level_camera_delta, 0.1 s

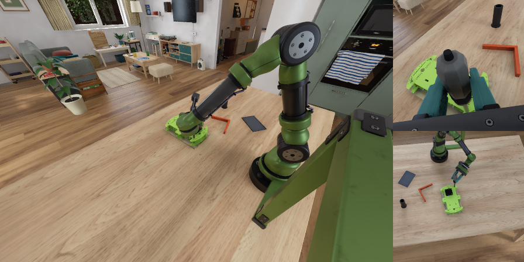R -13 365 502, 7 49 87, 100 -1 -7, 36. Camera 553, 0 67 74, 100 0 0

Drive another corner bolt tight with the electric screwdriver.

R499505500500500500464
